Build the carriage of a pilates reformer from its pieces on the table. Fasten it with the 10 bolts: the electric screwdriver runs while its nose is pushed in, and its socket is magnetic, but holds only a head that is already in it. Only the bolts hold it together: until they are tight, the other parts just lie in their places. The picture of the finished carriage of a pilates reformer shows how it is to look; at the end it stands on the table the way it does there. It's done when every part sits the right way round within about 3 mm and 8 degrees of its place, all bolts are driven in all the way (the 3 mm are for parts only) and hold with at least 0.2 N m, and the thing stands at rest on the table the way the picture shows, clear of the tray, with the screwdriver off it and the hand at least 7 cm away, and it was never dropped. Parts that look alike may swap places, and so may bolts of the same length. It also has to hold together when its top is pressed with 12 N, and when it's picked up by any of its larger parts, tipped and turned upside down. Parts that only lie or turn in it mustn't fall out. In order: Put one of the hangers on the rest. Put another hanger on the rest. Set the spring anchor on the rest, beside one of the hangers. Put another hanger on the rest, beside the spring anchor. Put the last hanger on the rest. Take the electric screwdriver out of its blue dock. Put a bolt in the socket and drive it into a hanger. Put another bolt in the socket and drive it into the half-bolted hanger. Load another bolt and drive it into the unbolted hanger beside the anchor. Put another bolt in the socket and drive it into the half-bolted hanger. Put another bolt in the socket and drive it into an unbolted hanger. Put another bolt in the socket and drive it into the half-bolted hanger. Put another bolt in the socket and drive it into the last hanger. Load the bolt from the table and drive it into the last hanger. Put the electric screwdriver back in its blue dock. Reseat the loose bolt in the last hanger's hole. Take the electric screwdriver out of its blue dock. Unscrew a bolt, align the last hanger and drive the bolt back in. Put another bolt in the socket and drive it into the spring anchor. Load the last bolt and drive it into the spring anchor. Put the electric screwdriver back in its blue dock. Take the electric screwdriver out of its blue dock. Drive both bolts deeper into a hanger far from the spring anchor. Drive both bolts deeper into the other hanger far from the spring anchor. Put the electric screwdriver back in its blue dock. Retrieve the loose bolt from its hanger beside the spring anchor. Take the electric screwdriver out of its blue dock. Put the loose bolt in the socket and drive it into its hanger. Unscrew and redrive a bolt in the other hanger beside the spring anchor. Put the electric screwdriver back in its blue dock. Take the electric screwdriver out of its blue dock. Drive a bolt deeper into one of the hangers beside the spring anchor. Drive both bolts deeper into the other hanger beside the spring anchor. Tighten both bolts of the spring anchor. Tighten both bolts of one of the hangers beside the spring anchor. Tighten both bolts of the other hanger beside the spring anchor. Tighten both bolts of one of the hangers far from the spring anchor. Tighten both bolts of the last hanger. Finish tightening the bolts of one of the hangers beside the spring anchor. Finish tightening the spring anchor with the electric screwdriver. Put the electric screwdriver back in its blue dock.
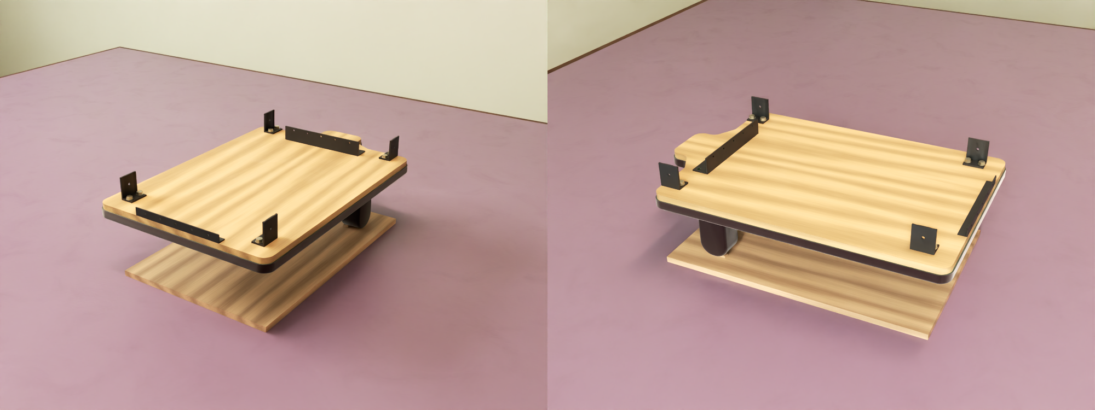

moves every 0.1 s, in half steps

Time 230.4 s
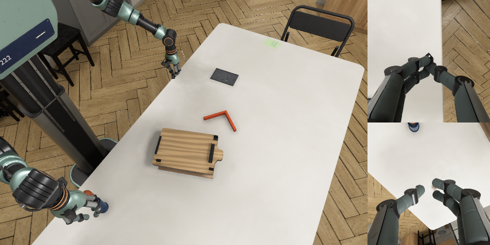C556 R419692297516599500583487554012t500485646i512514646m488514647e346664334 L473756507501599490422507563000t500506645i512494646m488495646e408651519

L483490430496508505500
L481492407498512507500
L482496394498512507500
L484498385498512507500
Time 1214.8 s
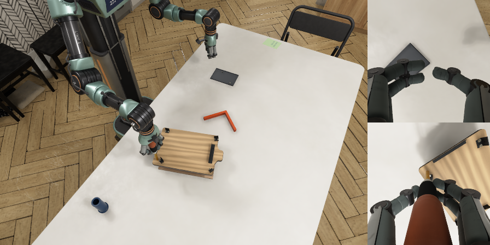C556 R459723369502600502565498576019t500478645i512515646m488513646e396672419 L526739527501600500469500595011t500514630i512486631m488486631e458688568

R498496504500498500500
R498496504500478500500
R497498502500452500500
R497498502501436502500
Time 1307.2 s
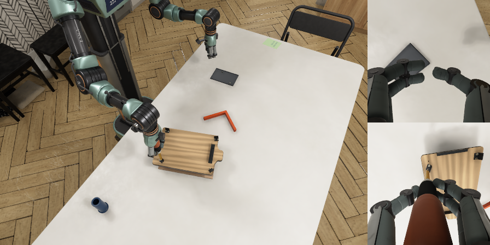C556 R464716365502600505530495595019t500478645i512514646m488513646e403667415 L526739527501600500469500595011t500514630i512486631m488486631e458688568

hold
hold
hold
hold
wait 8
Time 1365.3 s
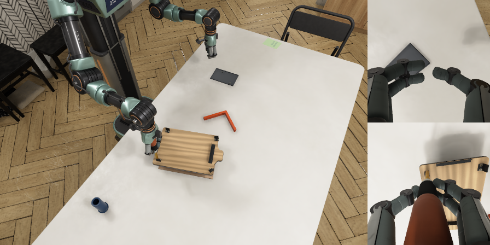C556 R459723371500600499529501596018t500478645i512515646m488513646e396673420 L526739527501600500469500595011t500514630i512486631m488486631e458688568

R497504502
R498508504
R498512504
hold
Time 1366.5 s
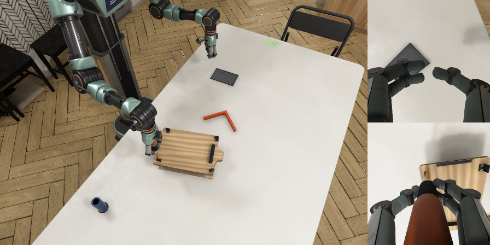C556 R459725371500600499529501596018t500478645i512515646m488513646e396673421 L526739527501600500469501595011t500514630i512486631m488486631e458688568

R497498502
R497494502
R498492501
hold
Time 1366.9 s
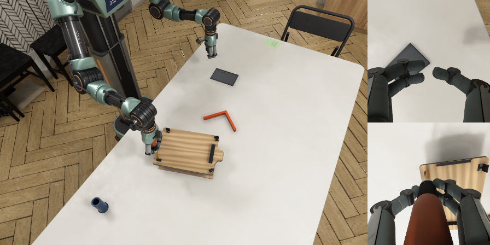C556 R459724371500600499529501596018t500478645i512515646m488513646e396673421 L526739527501600500469500595011t500514630i512486631m488486631e458688568

R498494501
hold
hold
hold
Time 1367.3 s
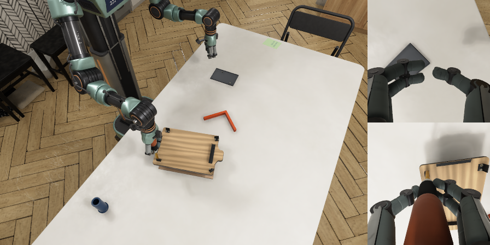C556 R459724371500600499529501596018t500478645i512515646m488513646e396673421 L526739527501600500469500595011t500514630i512486631m488486631e458688568

hold
hold
hold
hold
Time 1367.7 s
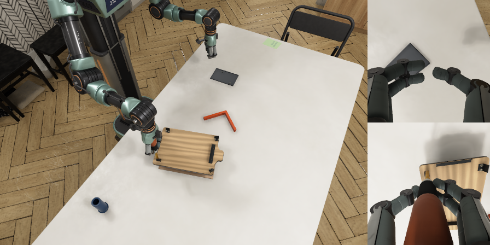C556 R459724371500600499529501596018t500478645i512515646m488513646e396673421 L526739527501600500469500595011t500514630i512486631m488486631e458688568

hold
hold
hold
hold
hold
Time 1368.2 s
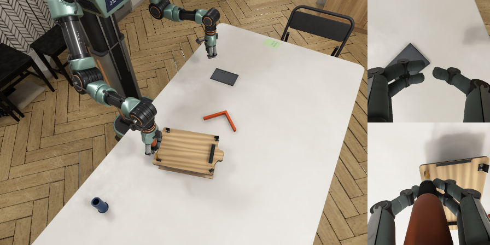C556 R459724371500600499529501596018t500478645i512515646m488513646e396673421 L526739527501600500469500595011t500514630i512486631m488486631e458688568

hold
hold
hold
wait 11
R497496502
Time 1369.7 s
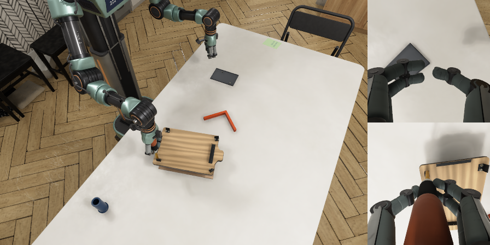C556 R459724371500600499529501596018t500478645i512515646m488513646e396673421 L526739527501600500469500595011t500514630i512486631m488486631e458688568

hold
hold
R497494502
hold
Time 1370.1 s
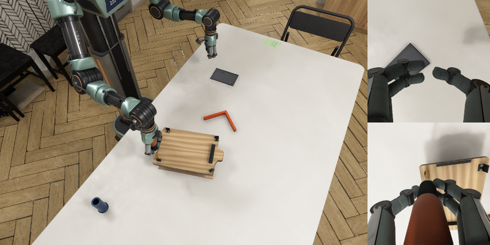C556 R459724371500600499529501596018t500478645i512515646m488513646e396673420 L526739527501600500469500595011t500514630i512486631m488486631e458688568

hold
R498492504
hold
R500490503
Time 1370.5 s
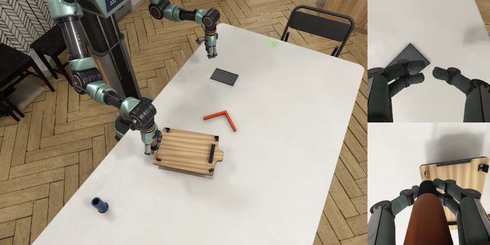C556 R459724371500600499529501596018t500478645i512515646m488513646e396673420 L526739527501600500469500595011t500514630i512486631m488486631e458688568

R498488501
R497488502
R498490504
R500490503
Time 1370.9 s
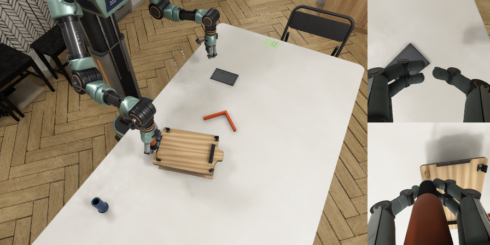C556 R459722371500600499530501596018t500478645i512515646m488513646e396673420 L526739527501600500469500595011t500514630i512486631m488486631e458688568

R498490501
R498490501
R500490503
R500488503
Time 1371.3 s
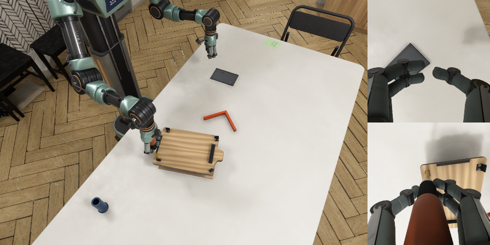C556 R459721370500600499530501596018t500478645i512515646m488513646e396672420 L526739527501600500469500595011t500514630i512486631m488486631e458688568

R500488503
hold
hold
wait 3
R498488501
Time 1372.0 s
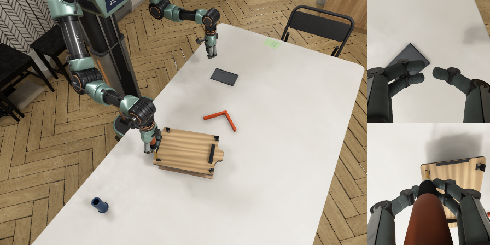C556 R459720370500600499530501596018t500478645i512515646m488513646e396672420 L526739527501600500469500595011t500514630i512486631m488486631e458688568

R498478501
R498470501
R497470502
R497476502
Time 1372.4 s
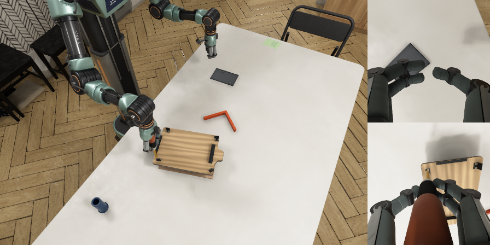C556 R459716370500600499529501596018t500478645i512515646m488513646e395671418 L526739527501600500469500595011t500514630i512486631m488486631e458688568

hold
R500494503
hold
hold
Rt500531485
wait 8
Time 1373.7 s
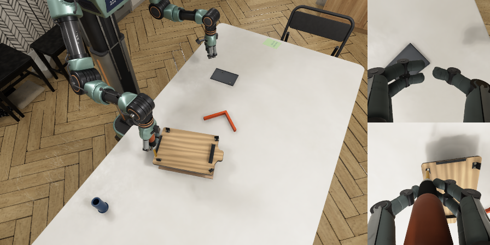C556 R459715370500600499530501596018t500478645i512515646m488513646e396671418 L526739527501600500469500595011t500514630i512486631m488486631e458688568

hold
hold
hold
hold
hold
hold
hold
hold
hold
hold
hold
hold
hold
hold
hold
hold
hold
Rm500474486
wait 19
R498488501
R498480501
R498470501
R500466503
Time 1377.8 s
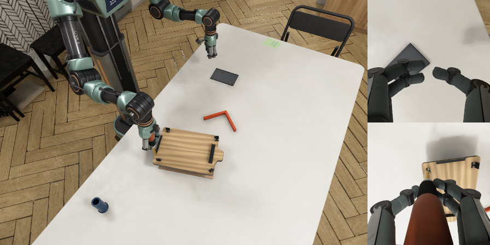C556 R459712370500600499530501596018t500478645i512515646m488513646e395670417 L526739527501600500469500595011t500514630i512486631m488486631e458688568

R500466503
R498472504
R498480504
hold
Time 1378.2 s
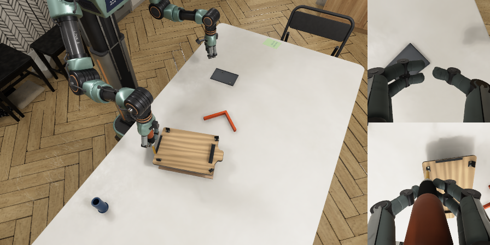C556 R459707370500600499530501596018t500478645i512515646m488513646e396669416 L526739527501600500469500595011t500514630i512486631m488486631e458688568

hold
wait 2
B501499500
B507494500
B519485500
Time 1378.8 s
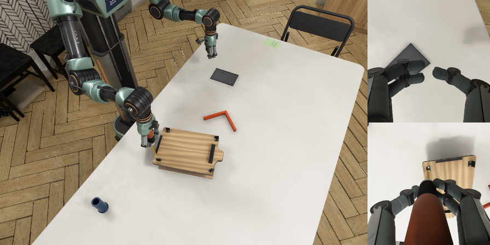C556 R459707370500600499530501596018t500478645i512515646m488513646e396669415 L526739526501600500469501595011t500514630i512486631m488486631e458688567

B532475501
B539470501
B539470500
B532475500
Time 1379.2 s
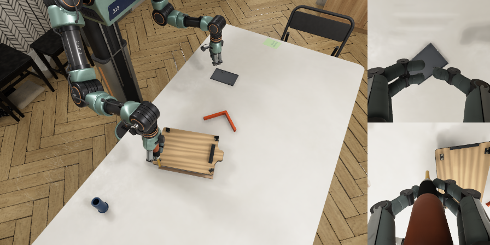C556 R466707352500600499529501596018t500478645i512515646m488513646e403669398 L533739509501600500469500595011t500514630i512486631m488486631e465688551

B519485500
hold
hold
hold
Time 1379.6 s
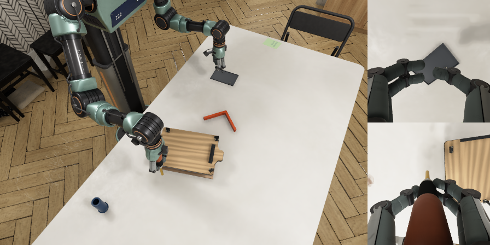C556 R468707347500600499529501596018t500478645i512515646m488513646e404670392 L534739504501600500469500595011t500514630i512486631m488486631e466688546

hold
hold
hold
hold
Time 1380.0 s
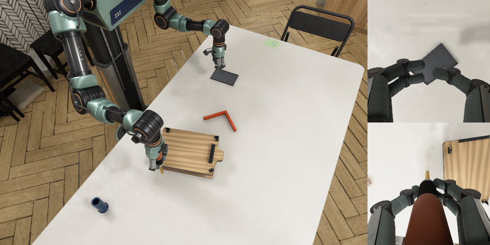C556 R468707347500600499529501596018t500478645i512515646m488513646e405669393 L535739503501600500469500595011t500514630i512486631m488486631e467688545

hold
hold
hold
hold
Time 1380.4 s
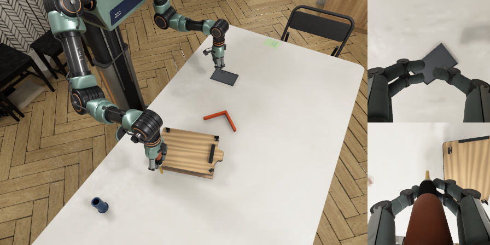C556 R467707347500600499529501596018t500478645i512515646m488513646e405669392 L534739504501600500469501595011t500514630i512486631m488486631e467688545

hold
L504506505
L508516514500502500500
L519534529
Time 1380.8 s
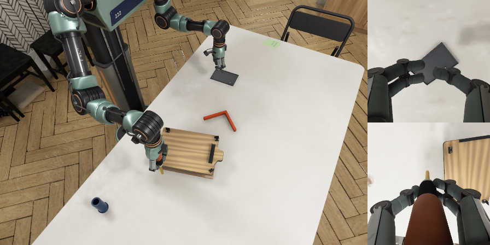C556 R468707347500600499529501596018t500478645i512515646m488513646e405669392 L535741505501600500469500595011t500514630i512486631m488486631e467688546

L528548541498504501500
L535560554
L539566563
L538560561
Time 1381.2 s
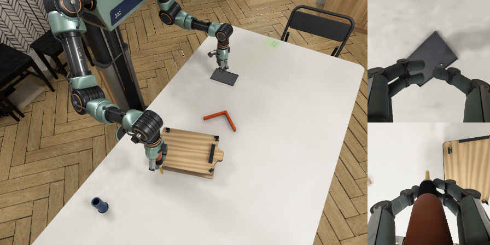C556 R468707347500600499529501596018t500478645i512515646m488513646e405669392 L542753514500600500471500596011t500514630i512486631m488486631e474687554

L534548557
L524530542499498498500
L514516529
L505506514
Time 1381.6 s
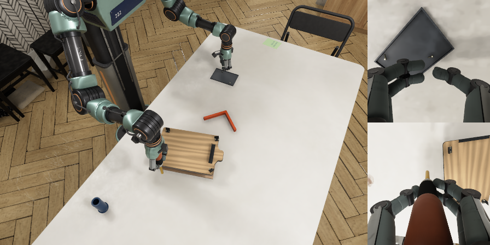C556 R468707347500600499529501596018t500478645i512515646m488513646e405669392 L548760523500600499470501595011t500514630i512486631m488486631e479685558

hold
hold
hold
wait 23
L500498503500504500500
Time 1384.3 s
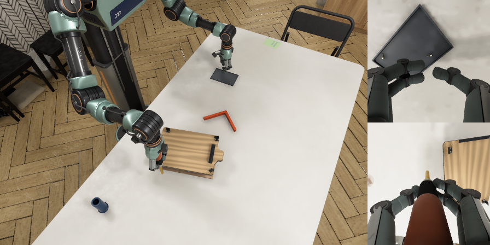C556 R468707347500600499529501596018t500478645i512515646m488513646e405669392 L548761524500600499470501595011t500514630i512486631m488486631e479685559

L497498502500514500500
L497498502499530498500
L497500500499550498500
L499498498500566500500
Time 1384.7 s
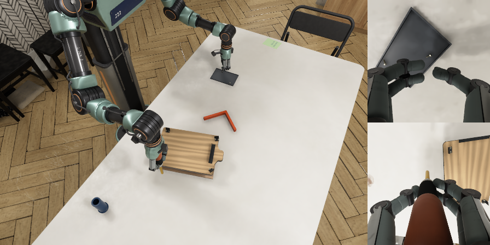C556 R468707347500600499529501596018t500478645i512515646m488513646e405669392 L548761524501600499490501599011t500514630i512486631m488486631e478685559

L498498497500580500500
L498498497500582500500
L496498498500576497500
L496496498500560497500
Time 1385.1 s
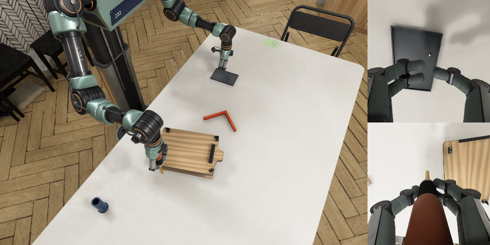C556 R468707347500600499529501596018t500478645i512515646m488513646e405669392 L548761523500600499543501590011t500514630i512486631m488486631e478685558

L497498500500542500500
L498498501500524500500
hold
L498498501500502500500
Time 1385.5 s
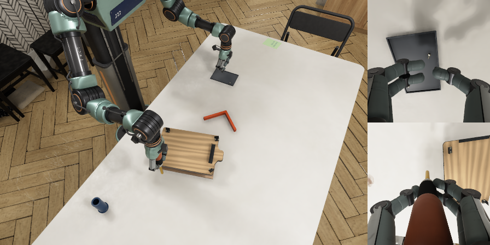C556 R468707347500600499529501596018t500478645i512515646m488513646e405669392 L547761523500600499561500579011t500514630i512486631m488486631e478685558

hold
hold
hold
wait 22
L500500503497502500500t500495500i500505500m500504500
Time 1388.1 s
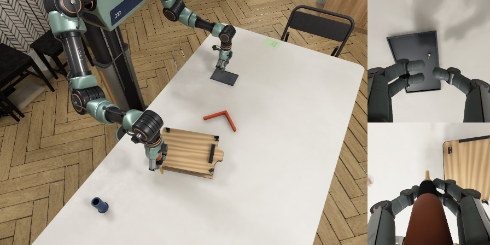C556 R468707347500600499529501596018t500478645i512515646m488513646e405669392 L547760523500600499561501579011t500514630i512486631m488486631e478685558

L499506506491510502500t500494500m500505500
L497516512482520503500i500506500m500505500
L497526517475530503500t500496500i500506500m500505500
L499532518471534504500t500496500i500505500m500505500
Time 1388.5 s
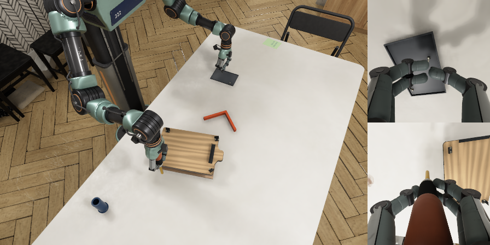C556 R468707347500600499529501596018t500478645i512515646m488513646e405669392 L547765524497599486573512568000t500508630i512493631m488492631e479684562

L500528513478524501500t500500499i500501499m500501499
L499522506490510500500t500498498i500503498m500503498
L497518502t500496497i500504498m500504498
L498516501t500495497i500505498
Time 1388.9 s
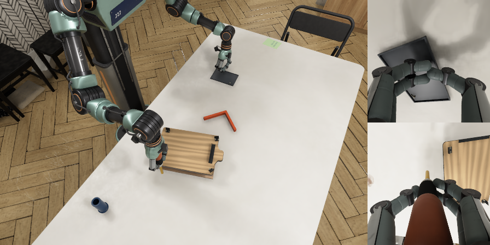C556 R468707347500600499529501596018t500478645i512515646m488513646e405669392 L547770525495598480578517561000t500505628i512496630m488496629e481683564

L498514501t500496498m500503499
L500510500
hold
Lm500503499
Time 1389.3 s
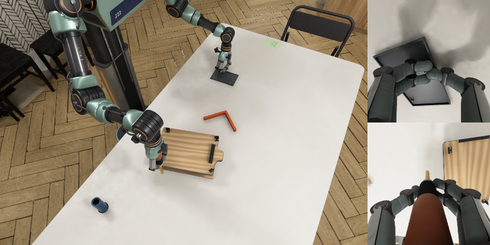C556 R468707347500600499529501596018t500478645i512515646m488513646e405669392 L547772525495598480578517561000t500505628i512497630m488496629e482683563

L497500500
L495500496
L494500492
L494500489
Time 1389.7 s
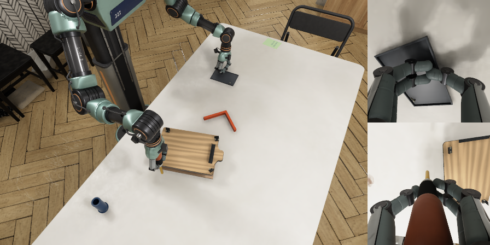C556 R468707347500600499529501596018t500478645i512515646m488513646e405669392 L547772524495598480577517561000t500505628i512497630m488497630e481683562

L493500488
L492500486
L491498484
L490500483
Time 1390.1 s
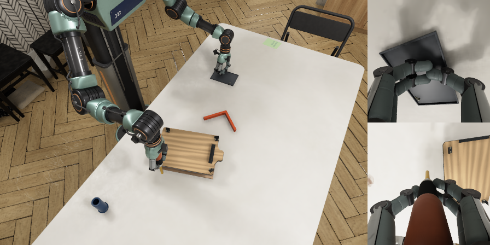C556 R468707347500600499529501596018t500478645i512515646m488513646e405669392 L545772521495598480578517561000t500505628i512497630m488497630e480684561

L491500484
L493498488
L496492495
L498486501
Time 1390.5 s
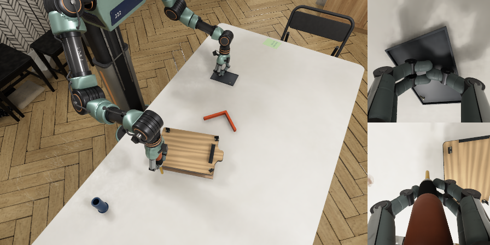C556 R468707347500600499529501596018t500478645i512515646m488513646e405669392 L544771519495598480577517561000t500505628i512497630m488497630e479685559

L499472506
L499458506
L500446503
L499444498
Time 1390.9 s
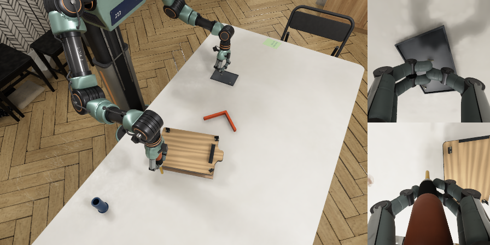C556 R468707347500600499529501596018t500478645i512515646m488513646e405669392 L544762519495598480577516561000t500505628i512497630m488497630e478684563

L499462496
L500484500
hold
hold
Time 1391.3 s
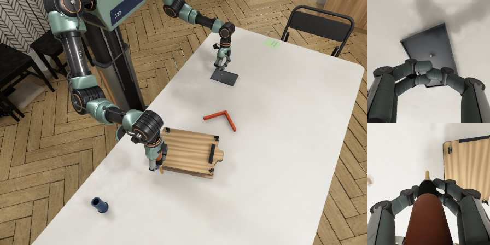C556 R468707347500600499529501596018t500478645i512515646m488513646e405669392 L545759518495598480577517561000t500505628i512497630m488497630e478684564

hold
Lm500502499
Lt500501500i500499500m500498500
Lt500506501i500493501m500493501
Lt500509502i500490501m500490501
Lt500508501
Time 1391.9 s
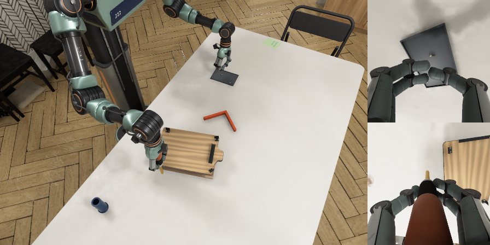C556 R468707347500600499529501596018t500478645i512515646m488513646e405669392 L545759519495598480577517561001t500510629i512492630m488491630e478684564

hold
hold
hold
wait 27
L498498501500498500500
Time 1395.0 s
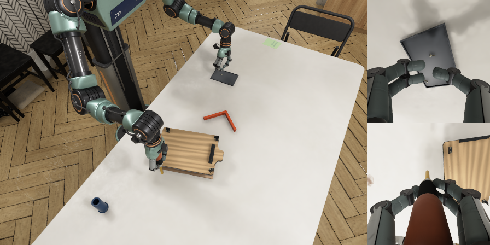C556 R468707347500600499529501596018t500478645i512515646m488513646e405669392 L545759519495598480577517561011t500514629i512487631m488486631e478684564

L498498501501490502500
L497498502502476503500
L498500504505454506500
L498502504507436510500
